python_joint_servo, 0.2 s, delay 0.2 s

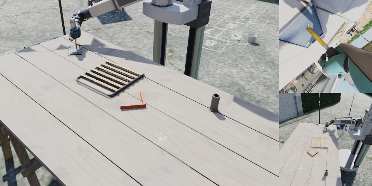R joints 52 67 175 73 -85 148, 611 -362 106, 99 6 -14, -10 95 -31, 0, tips 36 66 101, 19 31 73, 6 29 74, -9 26 69, -21 27 69. Torso joints 691. Base. Camera 1573 1208 853, -61 -56 -56, -68 73 1
arm.servo_j([0.903, 1.178, 0.175, 1.280, -1.481, 2.586])
arm.gripper.move(0.000)
arm.move_thumb(0.036, 0.066, 0.101)
arm.move_index(0.019, 0.031, 0.073)
arm.move_middle(0.006, 0.029, 0.074)
arm.move_ring(-0.009, 0.026, 0.069)
arm.move_little(-0.021, 0.027, 0.069)
torso.move(0.691)
base.move(0.000, 0.000, 0.000)

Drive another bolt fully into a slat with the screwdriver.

arm.servo_j([0.900, 1.205, 0.220, 1.194, -1.695, 2.538])
arm.move_thumb(0.034, 0.068, 0.101)
arm.move_index(0.020, 0.031, 0.062)
arm.move_middle(0.006, 0.028, 0.073)
arm.move_ring(-0.008, 0.029, 0.054)
arm.move_little(-0.018, 0.029, 0.049)
